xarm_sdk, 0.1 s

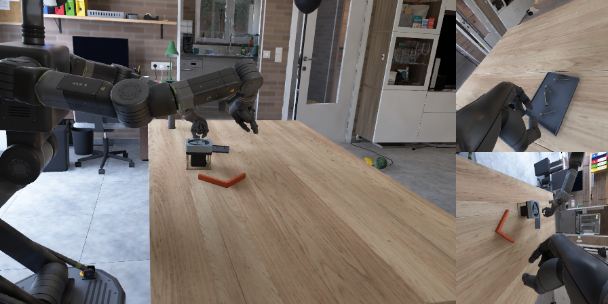R 679 -200 251, 56 18 -81, -43 90 -10, 11, tips 15 29 125, 15 66 125, 6 43 74, -10 40 66, -22 39 60. L 595 388 47, 8 -11 -99, -75 -66 1, 4, tips 17 -33 106, 18 -60 108, 6 -43 74, -10 -40 65, -21 -39 59. Base. Camera 385 -1295 536, 19 93 -31, 98 -18 5
right.set_servo_cartesian([679.2, -200.3, 250.8, -173.2, 35.5, -150.6])
right.set_gripper_position(97)
right.move_thumb(15.2, 28.6, 124.7)
right.move_index(15.3, 65.7, 125.4)
right.move_middle(6.4, 43.4, 74.4)
right.move_ring(-10.4, 40.4, 66.2)
right.move_little(-21.5, 39.1, 59.6)
left.set_servo_cartesian([595.0, 387.9, 46.9, 179.5, -7.8, -48.7])
left.set_gripper_position(31)
left.move_thumb(17.4, -33.4, 105.8)
left.move_index(18.4, -60.5, 107.7)
left.move_middle(6.2, -43.4, 74.2)
left.move_ring(-9.9, -40.2, 65.3)
left.move_little(-21.1, -39.0, 58.7)
base.move(0.0, 0.0, 0.0)

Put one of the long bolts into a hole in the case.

right.set_servo_cartesian([679.1, -200.5, 250.8, -173.3, 35.5, -150.7])
right.set_gripper_position(98)
right.move_thumb(15.3, 28.6, 124.7)
right.move_index(15.3, 65.5, 125.4)
right.move_middle(6.4, 43.4, 74.5)
right.move_ring(-10.5, 40.2, 65.9)
right.move_little(-21.0, 38.9, 59.4)
left.set_servo_cartesian([600.2, 389.2, 27.4, 179.9, -8.0, -47.3])
left.set_gripper_position(34)
left.move_thumb(17.4, -33.2, 106.5)
left.move_index(18.4, -60.7, 107.8)
left.move_middle(6.2, -43.5, 74.5)
left.move_ring(-9.9, -40.2, 65.4)
left.move_little(-21.0, -39.0, 58.9)
base.move(-0.1, 0.1, 0.0)
